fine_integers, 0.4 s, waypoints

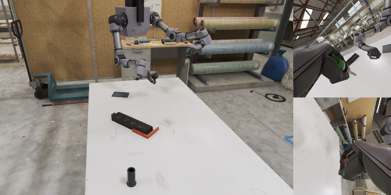R 476 -129 156, 38 48 -79, -56 80 21, 0, tips 15 40 108, 21 51 110, 5 45 63, -12 43 56, -28 41 50. L 647 46 384, -6 -44 -90, 8 89 -44, 29, tips 15 -20 124, 22 -64 125, 5 -63 124, -12 -43 56, -28 -40 51. Base. Camera 1635 -1267 831, -67 59 -45, 66 75 2
47616,-12949,15615,-6845,24723,5117,0,1524,3996,10787,2117,5074,10968,500,4487,6251,-1175,4266,5586,-2786,4067,5049,64704,4623,38384,-1459,-30218,7017,2873,1507,-1995,12437,2199,-6394,12465,500,-6341,12433,-1176,-4264,5564,-2767,-3979,5097,0,0,0

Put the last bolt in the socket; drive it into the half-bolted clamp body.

54808,-8215,18555,-6657,23069,5900,26,1718,4503,10495,2124,4594,10645,500,4488,6294,-1157,4250,5661,-2763,4075,5042,64726,4658,38495,-1462,-30220,7008,1373,1831,-5240,11439,2098,-4791,11866,400,-4988,11823,-1165,-4266,5564,-2745,-3987,5090,-10,-16,-3
